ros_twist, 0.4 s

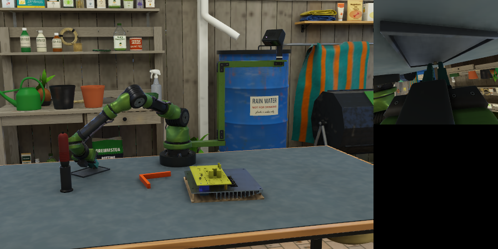R 31 -382 24, -71 33 -62, -42 -91 0, 14. Camera 1863 -316 510, -97 19 -17, 19 98 -1

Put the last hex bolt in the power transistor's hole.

twist: {linear: {x: -0.001, y: -0.003, z: -0.003}, angular: {x: 0.00, y: 0.00, z: 0.00}}
gripper: {position: 0.014}
